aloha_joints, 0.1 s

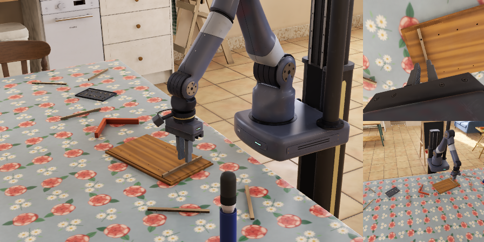R joints -16 37 99 0 44 -4, 452 113 48, 1 0 -100, 35 -94 0, 19. Torso joints 430. Base. Camera 1059 1388 773, -39 -83 -40, -90 44 -3
[-0.279, 0.643, 1.731, 0.002, 0.764, -0.078, 0.17, 0.430, 0.000, 0.000, 0.000]

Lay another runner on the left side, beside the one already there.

[-0.356, 0.611, 1.723, 0.007, 0.811, -0.108, 0.17, 0.430, 0.000, 0.000, 0.000]
